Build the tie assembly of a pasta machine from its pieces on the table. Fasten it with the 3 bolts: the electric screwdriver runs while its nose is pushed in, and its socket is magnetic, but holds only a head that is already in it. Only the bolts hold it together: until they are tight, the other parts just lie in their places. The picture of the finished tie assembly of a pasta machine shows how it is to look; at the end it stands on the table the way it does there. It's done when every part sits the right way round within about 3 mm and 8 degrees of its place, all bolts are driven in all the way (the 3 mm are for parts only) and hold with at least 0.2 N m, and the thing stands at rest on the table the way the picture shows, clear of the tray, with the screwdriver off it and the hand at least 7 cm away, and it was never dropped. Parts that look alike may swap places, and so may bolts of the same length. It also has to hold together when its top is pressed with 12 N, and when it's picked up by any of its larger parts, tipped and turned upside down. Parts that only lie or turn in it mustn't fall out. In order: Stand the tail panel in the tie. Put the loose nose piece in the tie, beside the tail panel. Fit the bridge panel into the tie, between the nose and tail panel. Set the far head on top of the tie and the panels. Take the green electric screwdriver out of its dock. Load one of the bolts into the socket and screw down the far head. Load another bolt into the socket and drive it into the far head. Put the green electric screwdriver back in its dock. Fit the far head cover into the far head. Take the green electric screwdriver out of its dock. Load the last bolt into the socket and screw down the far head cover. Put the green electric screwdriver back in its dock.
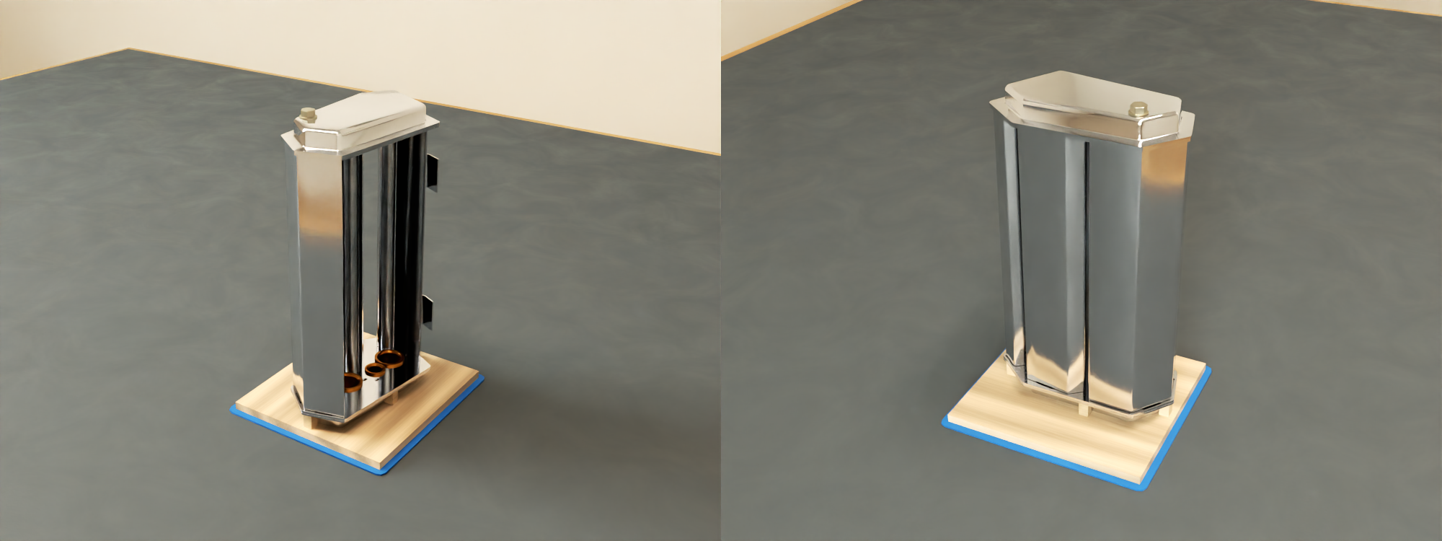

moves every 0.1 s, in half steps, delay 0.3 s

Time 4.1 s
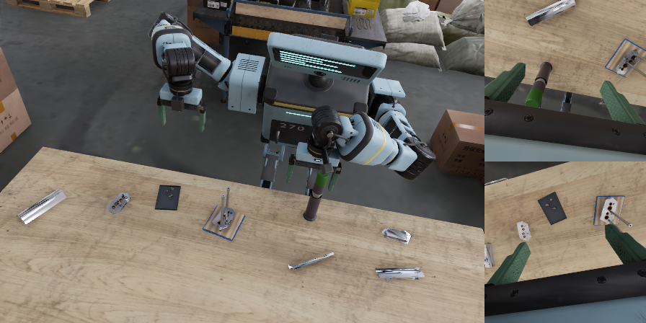C543 R467673474499600501598501483110e446631547 L563687434500600500402500518110e632664443

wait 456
R500498500 L500498500
R500488500e502488501 L500488500
R501472502e504470505 L501472502
R501458502498500501500e505454505 L501458502498500501500
R501450502e505444505 L500448500
R501442502e507436504 L500440500
R500436500e505428505 L500436500
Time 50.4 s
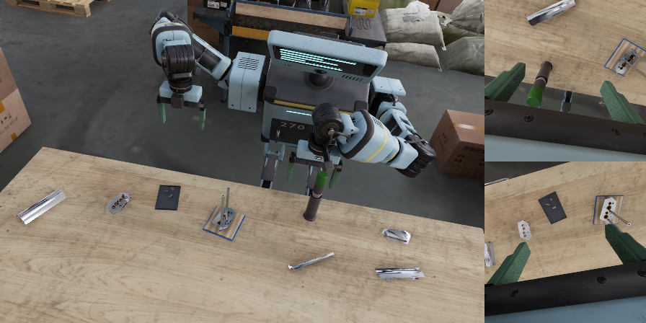C543 R467670474500600500598501483110e447628548 L563684434500600500402500518110e632661443

R500434500e504422505 L500434500
R500438500e499420504 L501436502
R500444500e495420504 L501444502
R500454500e490428503 L500456500
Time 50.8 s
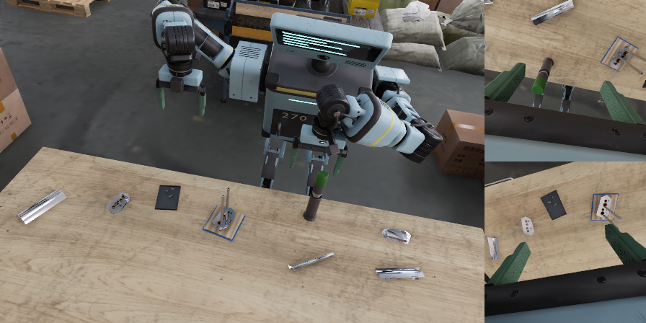C543 R467657474499600500598501483110e449614549 L563671434500600499402500518110e632648445

R499470498e487440499 L499472498e496474514
R499486496e484458496 L499488498
R499502496502500499500e484478494 L499504496502500499500e496502507
hold
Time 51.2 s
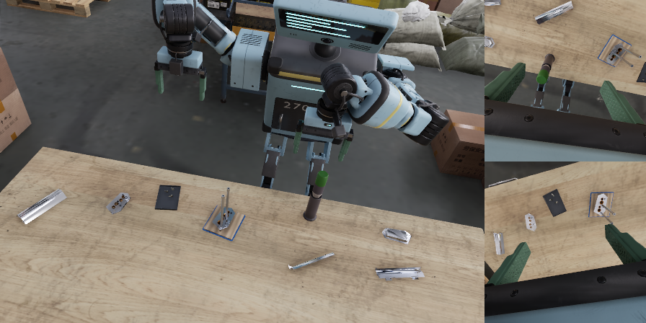C543 R467644475499600500598501483110e452601550 L563658434500600499402500518110e631635448

hold
hold
hold
hold
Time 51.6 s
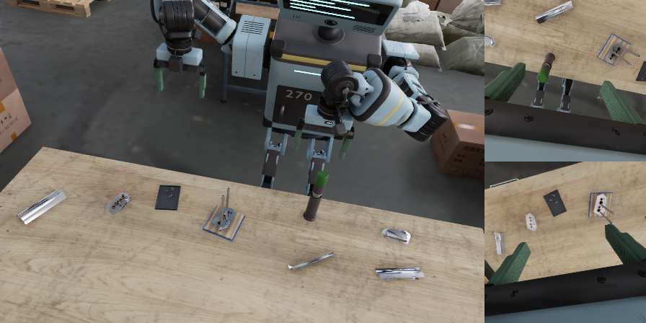C543 R467643474499600501598501483110e450595549 L563657434500600500402500518110e630634450

hold
hold
hold
hold
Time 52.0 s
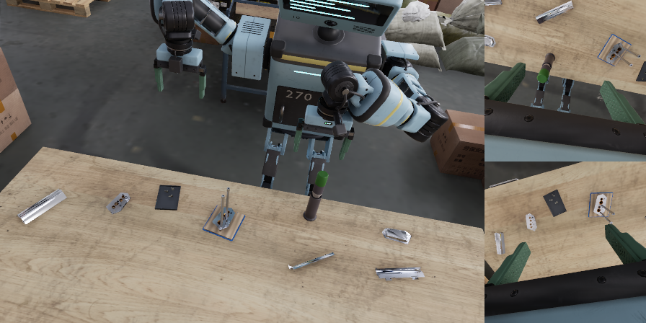C543 R467643474500600501598501483110e450595549 L563657434500600500402500518110e630635450

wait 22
R496498501
R488498503498502501500
R476498505496506499500
R469496507496508499500e493508519
R459496509496508499500
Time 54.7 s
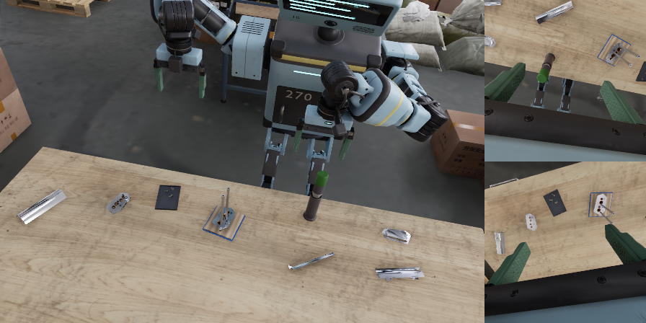C543 R467643474499600501598501483110e450595549 L563657434500600500402500518110e630635450

R451496511493510498500e491514527
R444498516493512498500
R439500519493512498500e486524533
R434506523491512496500e485528535
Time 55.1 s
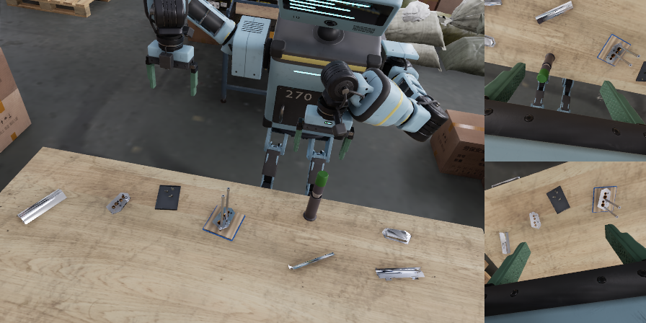C543 R460642475500600497597499478110e448598553 L563657434500600500402500518110e630634450

R428510526491514496500
R426516527493514496500e482540534
R426524527494514493500
R429532528494514493500e481548528
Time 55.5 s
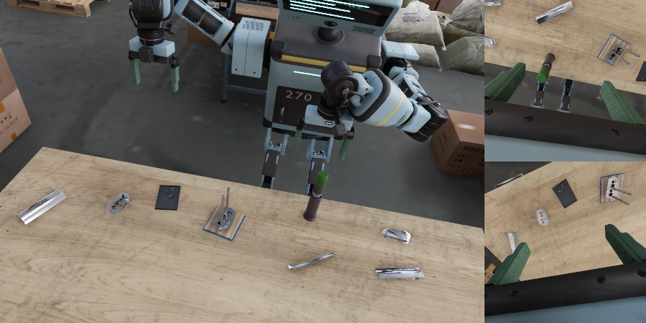C543 R449642479502600492595496470110e445603561 L563657434500600500402500518110e630635450

R431540528494512493500
R436548524496510493500
R443556518498508492500
R449560512498506492500e485560504
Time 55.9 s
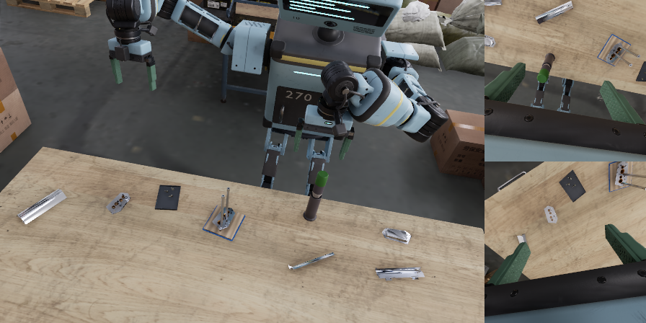C543 R430648486506599485591488459110e441614568 L563657434500600500402500518110e630635450

R458566505498504492500e484566496
R466570499500502492500e486562487
R473570491502498493500e486558479
R481566483503496495500e488554470
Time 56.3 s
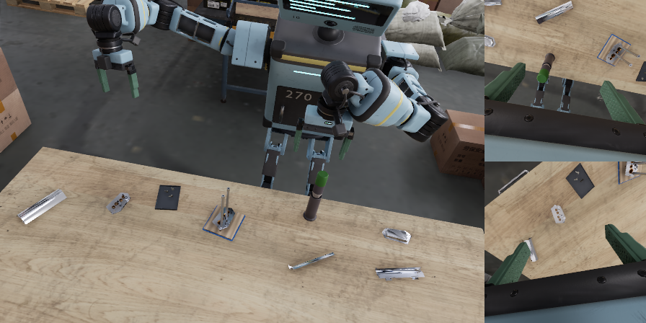C543 R417659490511598481587481454110e437626570 L563657434500600500402500518110e630635450

R490564472503494497500
R497566468506490498500
R498546463504490501500e496534455
R503546460504488501500e497526451 Le501498502
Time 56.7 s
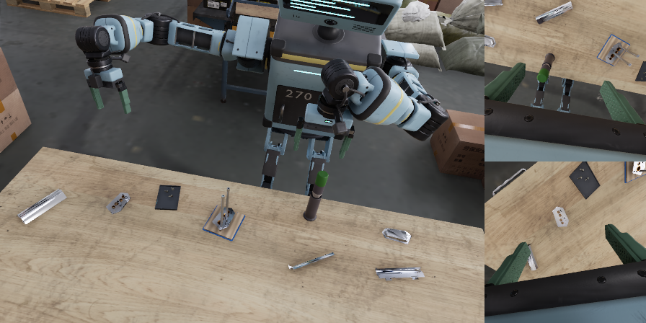C543 R411674488517597481586476455110e434639566 L563656434500600500402500518110e630634450

R504536455505488505500
R507534450506486507500e500518442
R507516452504486507500
R507512459507486509500e503500451
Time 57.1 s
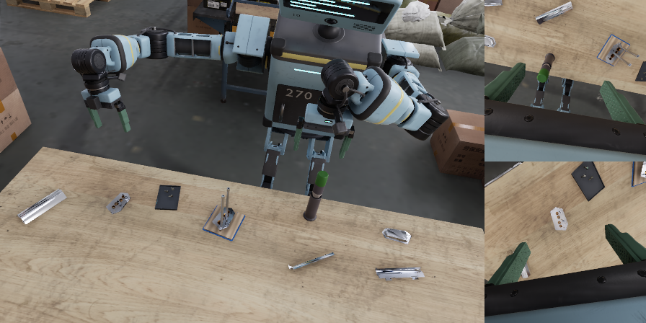C543 R411686480519597486589477461110e433647556 L563656434500600500402500518110e631633450

R506508461507488510500
R503496460505488511500e507490457
R504494463503488512500
R502494468503490512500e507488467
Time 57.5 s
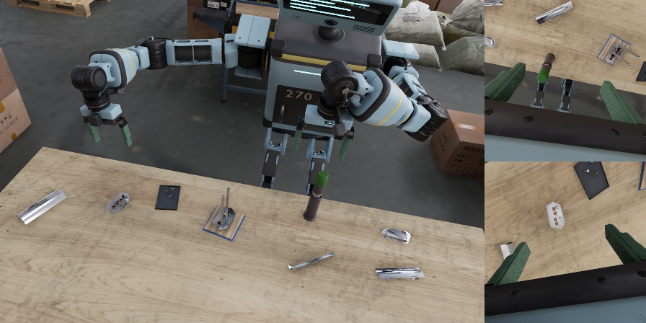C543 R413692470516599493594483469110e434650544 L563657434500600500402500518110e630635449

R501494473505492511500
R500488477503494510500e507486473
R499490482502494508500
R498490486502496506500
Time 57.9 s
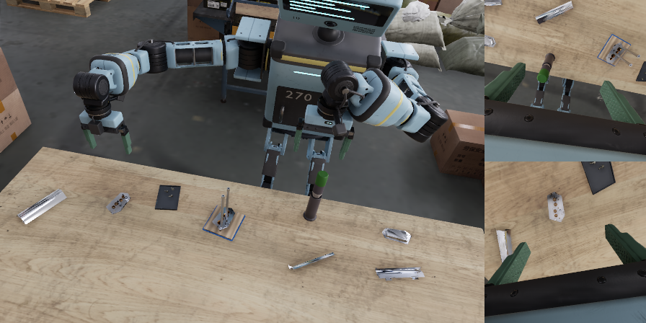C543 R413691462507600498597492477110e435648535 L563657434500600500402500518110e630635450

R499496490504498505500
R500494492501498504500e500490494
hold
hold
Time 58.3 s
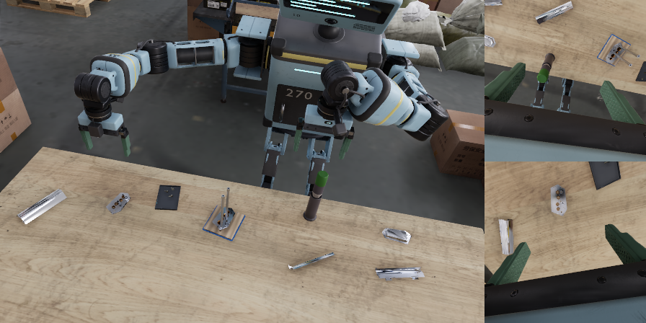C543 R413689458501600500598499481110e437646530 L563657434500600500402500518110e631634450

hold
hold
hold
hold
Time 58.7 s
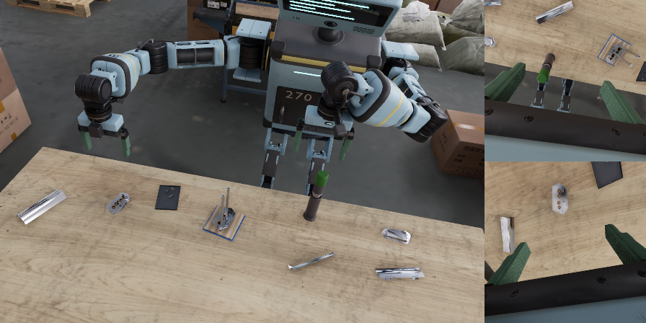C543 R413688457500600501598500482110e437645529 L563657434500600500402500518110e630635449

hold
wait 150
B502496500
B505491500
B508486500
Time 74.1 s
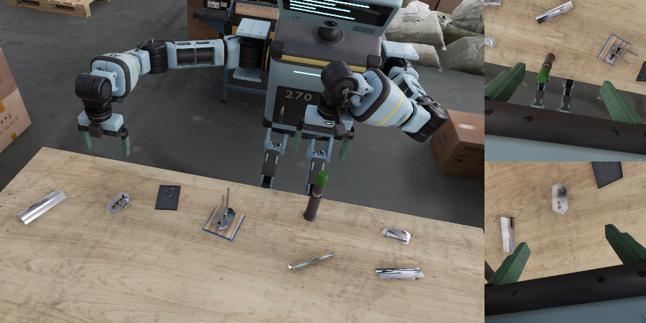C543 R413688457500600501598500482110e437645529 L563657434500600500402500518110e630635450

B511482500
B514477500
B516473500
B517470500
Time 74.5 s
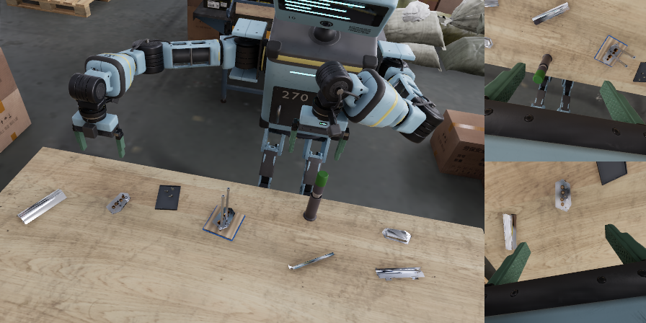C543 R408688455500600500598501482110e433645528 L558657432500600500402500518110e627635448

B519468499
B520466499
B521465500
B521464500
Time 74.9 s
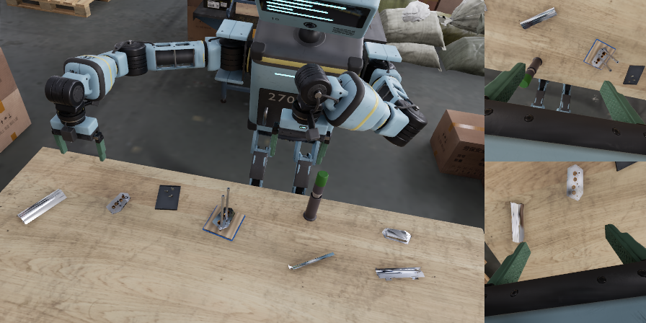C543 R395688450500600501598501482110e421645523 L545657427500600500402500518110e614635444

B521464500
B521464500
B520466500
B519468500
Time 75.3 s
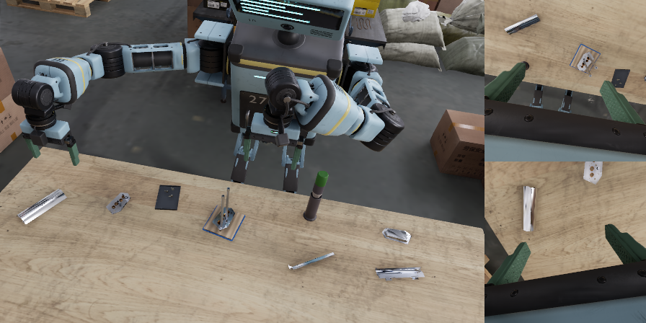C543 R377688444500600501598500482110e404645517 L527657421500600500402500518110e597635437

B517471500
B515475499
B513479499
B510483500
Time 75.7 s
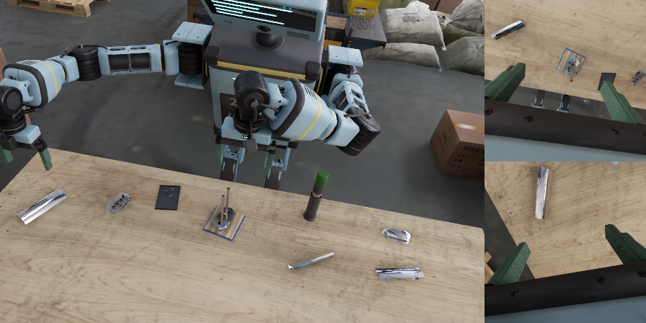C543 R361688438500600501598500482110e387645511 L511657415500600500402500518110e580635431

B507487500
B505492500
hold
hold
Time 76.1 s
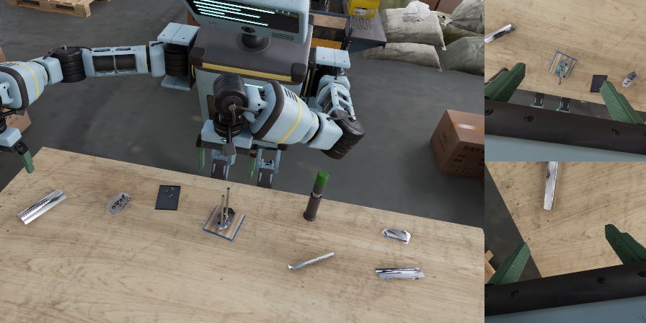C543 R351688435500600501598500482110e376645507 L501657411501600500402501518110e570635427

hold
hold
hold
hold
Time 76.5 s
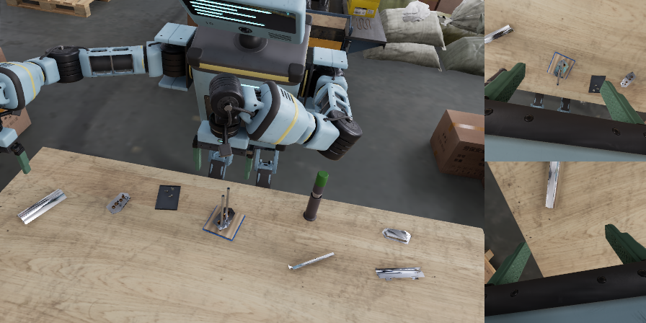C543 R350688434500600501598500482110e374645506 L500657411500600500402500518110e567635426

hold
hold
hold
hold
